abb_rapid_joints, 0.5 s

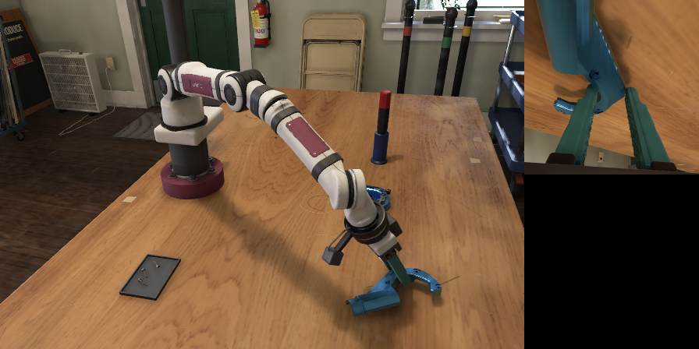R joints 36 76 40 14 71 -110, 546 -257 30, 39 31 -87, -62 79 1, 31. Camera 508 -885 581, -29 82 -49, 95 30 -5
MoveAbsJ [36.3,75.5,40.2,14.0,71.4,-109.6], vmax, fine, tool0;
g_MoveTo 30.9;

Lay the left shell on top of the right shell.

MoveAbsJ [30.3,65.9,52.4,4.8,65.4,-85.9], vmax, fine, tool0;
g_MoveTo 0.0;
